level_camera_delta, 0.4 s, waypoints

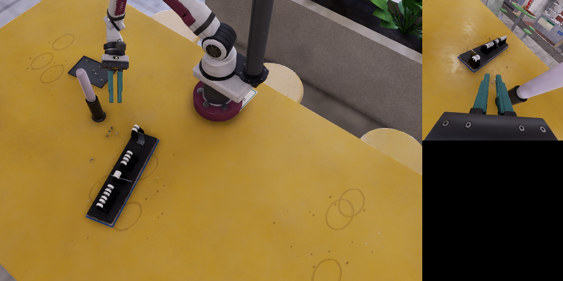R -301 1016 771, 2 52 -85, -93 -30 -20, 14. Camera 1875, 0 85 52, 100 0 0

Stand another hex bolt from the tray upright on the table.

R487498542525461524500
